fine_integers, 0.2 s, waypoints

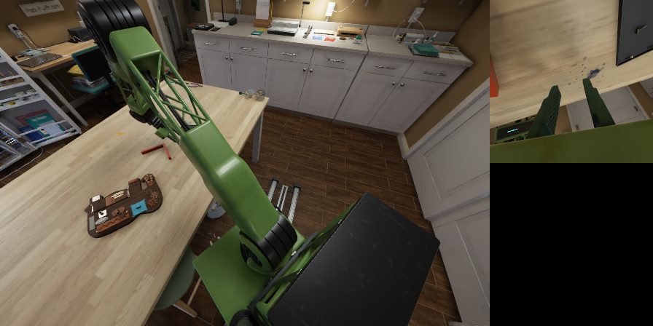R 770 -37 40, -48 -44 -76, 55 -82 12, 40. Base. Camera -3 145 710, 48 -41 -78, -65 -76 0
77000,-3739,3980,25907,7289,-8794,4004,0,0,0

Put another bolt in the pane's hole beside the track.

77507,-5196,3836,26336,5375,-9900,4003,0,-6,-1
